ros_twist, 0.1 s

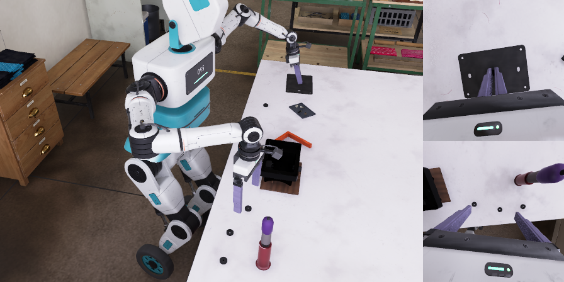R 491 -310 925, 1 0 -100, 0 -100 0, 128. L 327 751 779, 29 9 -95, 31 -95 0, 8. Base. Camera 853 -1211 1883, -38 70 -61, 88 48 0

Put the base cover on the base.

right_twist: {linear: {x: 0.000, y: 0.000, z: 0.000}, angular: {x: 0.00, y: 0.00, z: 0.00}}
right_gripper: {position: 0.128}
left_twist: {linear: {x: 0.002, y: -0.002, z: 0.032}, angular: {x: 0.00, y: 0.00, z: 0.00}}
left_gripper: {position: 0.000}
cmd_vel: {linear: {x: 0.000, y: 0.000}, angular: {z: 0.00}}
